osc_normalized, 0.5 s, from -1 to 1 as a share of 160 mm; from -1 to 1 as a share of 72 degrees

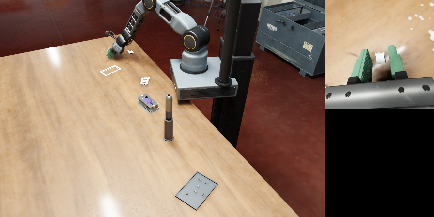R 542 -376 26, 69 -10 -71, -14 -99 0, 32. Base. Camera 382 1408 934, -8 -79 -61, -99 11 0

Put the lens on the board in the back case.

[0.004, -0.002, -0.027, -0.006, 0.007, 0.000, 0.33, 0.000, 0.000, 0.000]
